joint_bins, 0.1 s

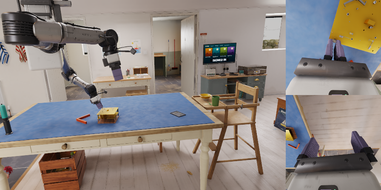R joints 73 102 -78 128 84 -76 37, 330 -499 453, 17 -3 -98, -17 -99 0, 94. L joints 11 46 -66 113 11 -60 52, 320 194 94, 36 -13 -93, -31 -95 1, 8. Torso joints 697. Base. Camera 126 -1354 587, 34 90 -26, 93 -37 -5

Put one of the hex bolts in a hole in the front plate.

128 128 128 128 128 128 128 255 133 127 128 127 141 120 124 1 128 128 128 128
